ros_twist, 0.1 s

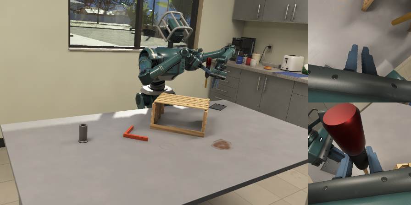R 481 2 308, 56 67 -49, 77 -64 0, 29. L 462 95 194, 26 -46 -85, -67 -72 19, 11. Base. Camera 1801 -1319 589, -79 54 -28, 54 84 8

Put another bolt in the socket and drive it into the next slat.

right_twist: {linear: {x: -0.011, y: 0.012, z: -0.016}, angular: {x: -0.01, y: 0.01, z: 0.06}}
right_gripper: {position: 0.000}
left_twist: {linear: {x: -0.091, y: 0.127, z: -0.087}, angular: {x: 0.35, y: 0.35, z: 0.85}}
left_gripper: {position: 0.011}
cmd_vel: {linear: {x: 0.000, y: 0.000}, angular: {z: 0.00}}
